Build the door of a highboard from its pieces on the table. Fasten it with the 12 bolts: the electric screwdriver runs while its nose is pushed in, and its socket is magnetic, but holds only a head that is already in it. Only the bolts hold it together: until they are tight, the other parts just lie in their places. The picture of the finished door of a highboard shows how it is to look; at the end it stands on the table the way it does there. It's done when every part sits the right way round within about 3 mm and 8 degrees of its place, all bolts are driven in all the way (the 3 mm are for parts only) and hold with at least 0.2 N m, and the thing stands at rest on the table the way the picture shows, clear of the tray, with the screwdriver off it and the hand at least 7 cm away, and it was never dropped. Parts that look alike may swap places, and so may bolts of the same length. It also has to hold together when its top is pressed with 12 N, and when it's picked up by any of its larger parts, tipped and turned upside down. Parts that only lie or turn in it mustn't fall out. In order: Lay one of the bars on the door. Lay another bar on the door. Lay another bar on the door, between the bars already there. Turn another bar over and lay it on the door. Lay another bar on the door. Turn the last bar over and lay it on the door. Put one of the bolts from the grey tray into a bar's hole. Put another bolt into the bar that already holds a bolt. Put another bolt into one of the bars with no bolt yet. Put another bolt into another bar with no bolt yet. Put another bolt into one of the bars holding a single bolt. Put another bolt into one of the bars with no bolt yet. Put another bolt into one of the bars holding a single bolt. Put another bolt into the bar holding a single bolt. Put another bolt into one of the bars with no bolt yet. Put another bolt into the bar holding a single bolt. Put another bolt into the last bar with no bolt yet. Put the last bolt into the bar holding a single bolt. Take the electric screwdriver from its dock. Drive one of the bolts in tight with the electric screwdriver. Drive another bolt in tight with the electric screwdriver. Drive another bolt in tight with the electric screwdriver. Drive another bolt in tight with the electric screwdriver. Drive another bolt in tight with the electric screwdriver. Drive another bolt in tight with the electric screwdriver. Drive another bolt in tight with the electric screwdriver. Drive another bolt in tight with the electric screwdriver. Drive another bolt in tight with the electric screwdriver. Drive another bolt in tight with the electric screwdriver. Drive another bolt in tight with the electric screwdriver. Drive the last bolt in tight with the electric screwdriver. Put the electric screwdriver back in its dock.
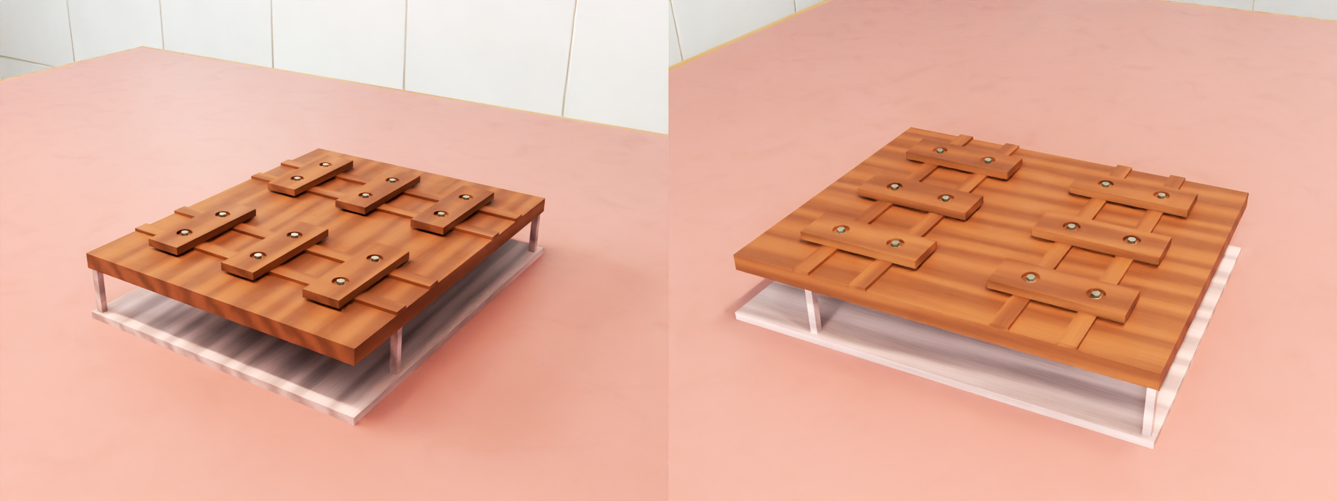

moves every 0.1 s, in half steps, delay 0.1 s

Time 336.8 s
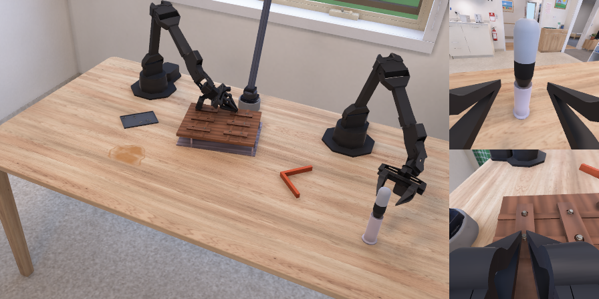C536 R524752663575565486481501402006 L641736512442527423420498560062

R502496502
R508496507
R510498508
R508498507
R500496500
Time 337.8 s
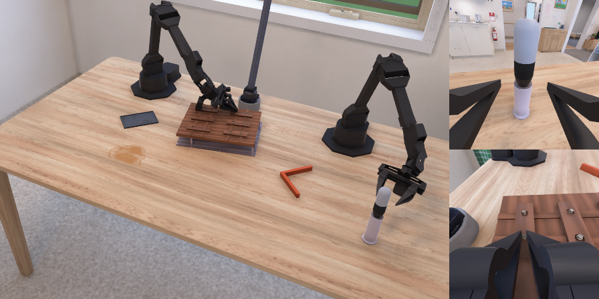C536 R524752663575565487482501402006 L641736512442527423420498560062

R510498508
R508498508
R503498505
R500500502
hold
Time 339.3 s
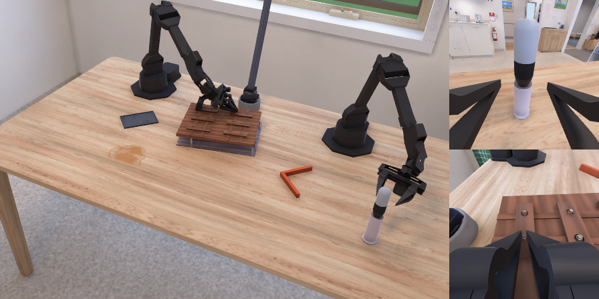C536 R524753662575565486481501402006 L641736512442527423420498560062

hold
hold
hold
hold
hold
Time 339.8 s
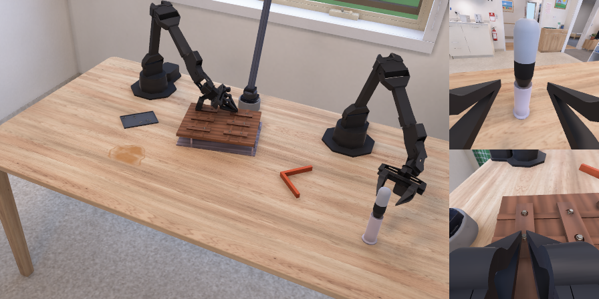C536 R524753662575565486481501402006 L641736512442527423420498560062

hold
hold
hold
hold
hold
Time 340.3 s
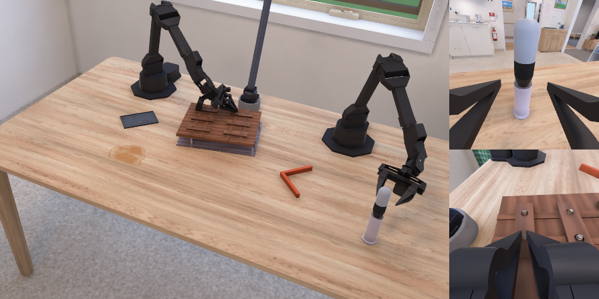C536 R524753662575565486481501402006 L641736512442527423420498560062

hold
hold
hold
hold
hold
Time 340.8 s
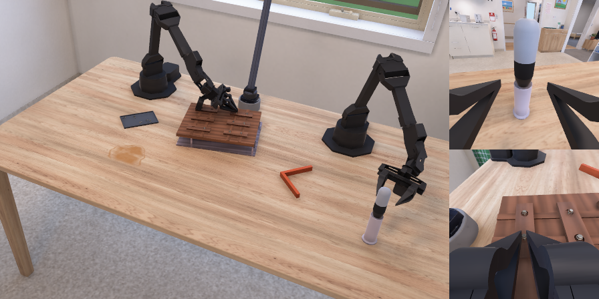C536 R524753662575565486481501402006 L641736512442527423420498560062

hold
hold
hold
hold
hold
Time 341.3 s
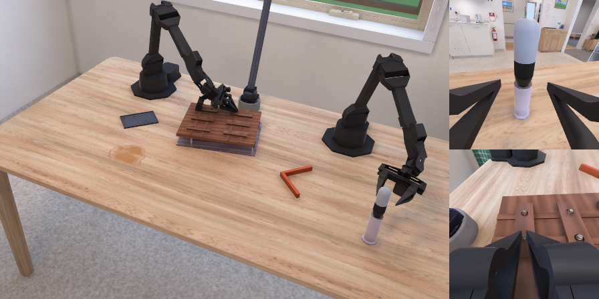C536 R524753662575565486481501402006 L641736512442527423420498560062

hold
hold
hold
hold
hold
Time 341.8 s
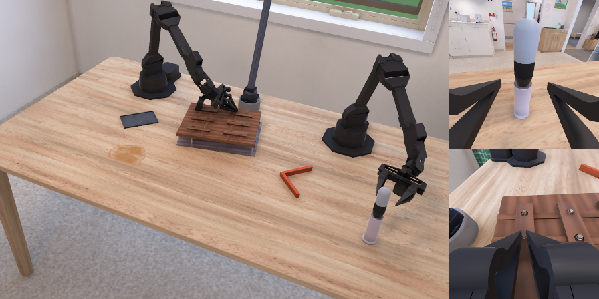C536 R524753662575565486481501402006 L641736512442527423420498560062

hold
hold
hold
hold
hold
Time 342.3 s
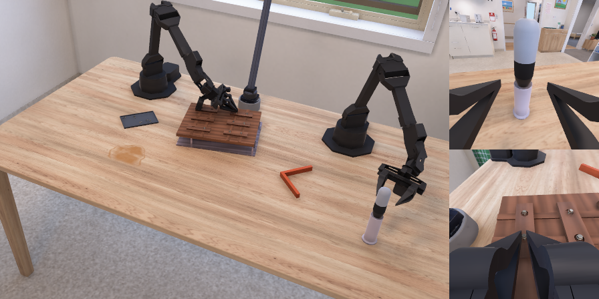C536 R524753662575565486481501402006 L641736512442527423420498560062

hold
hold
hold
hold
hold
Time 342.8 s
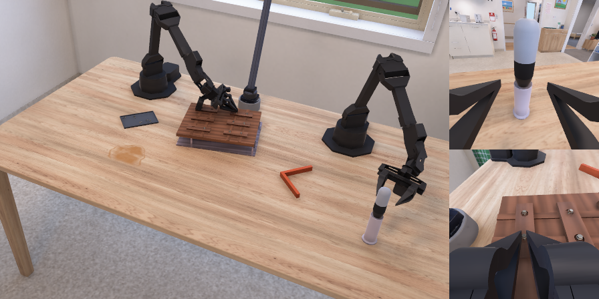C536 R524753662575565486481501402006 L641736512442527423420498560062

hold
R500500502498498500514
R500500502498498500505
hold
hold
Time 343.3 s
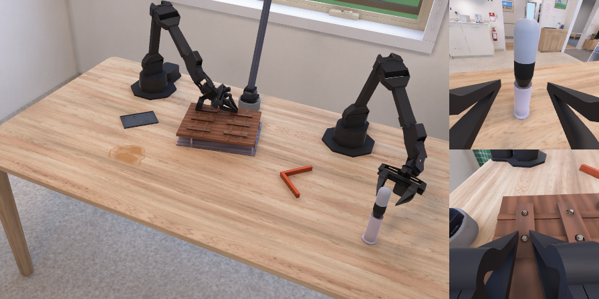C536 R524753663575565486482501402011 L641736512442527423420498560062

R502490500
R507472494497500497500
R508456492494502493500
R504444489494504493500
R497438486498508492500
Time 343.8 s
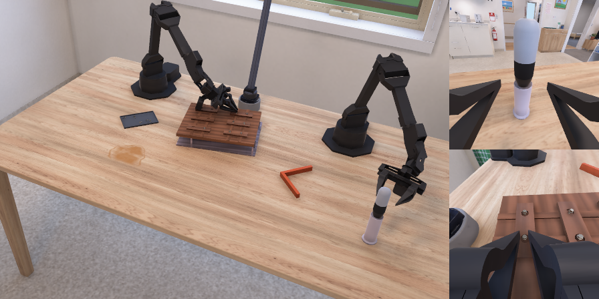C536 R524752663575565487481501402011 L641736512442527423420498560062

R482440485505514495500
R467446479513522495500
R448448468521532493500
R435454463527542494500
R424460461531548493500
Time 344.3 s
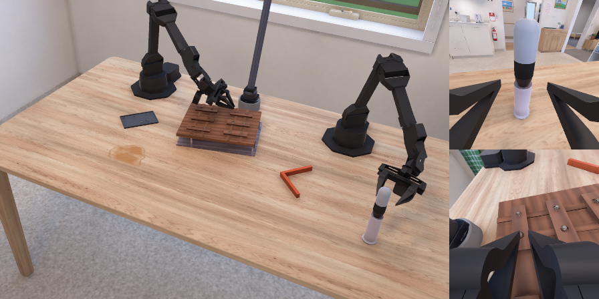C536 R519747660574566484468513406011 L641736512442527423420498560062

R420466464533552493500
R421468468535552492500
R422470470535552492500
R425470474533550493500
R425470476531550491500
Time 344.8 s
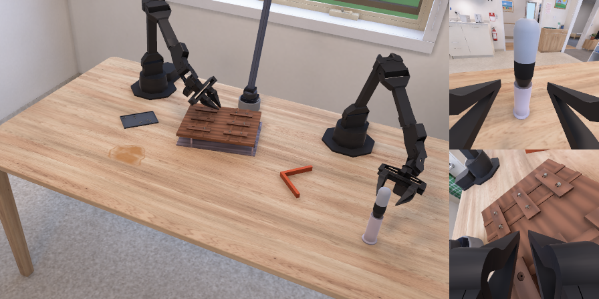C536 R506745655569569478441535427011 L641736512442527423420498560062

R423472476531552491500
R421474476531554491505
R420476479531556491500
R420478483530556489500
R421480485530556489497
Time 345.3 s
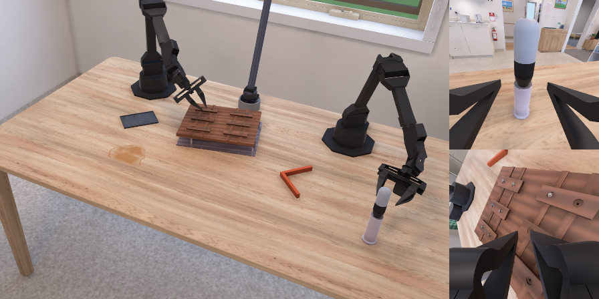C536 R490743650562573471422554469016 L641736512442527423420498560062

R420482489530556487500
R421484493530556487500
R423486496528556488500
R428490497528554488500
R430494499526554488500
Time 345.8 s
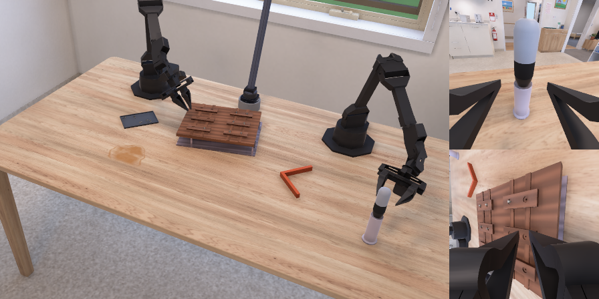C536 R475743649555576467423562515013 L641736512442527423420498560062

R431498501526556488500
R427500504524558489500
R428502506524560487500
R428502508524560487500
R430504509523560485500
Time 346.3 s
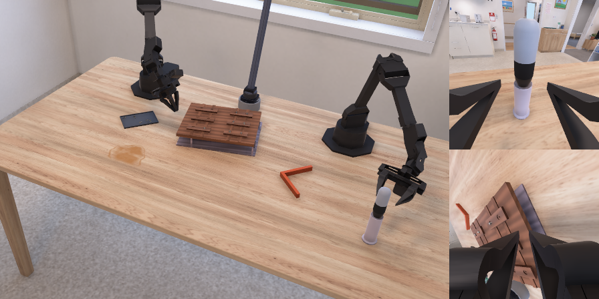C536 R461746650548580463442560555013 L641736512442527423420498560062

R433504513521560485500
R435504512521558485500
R436504514520558487500
R436506514519558486500
R436508518519560486500
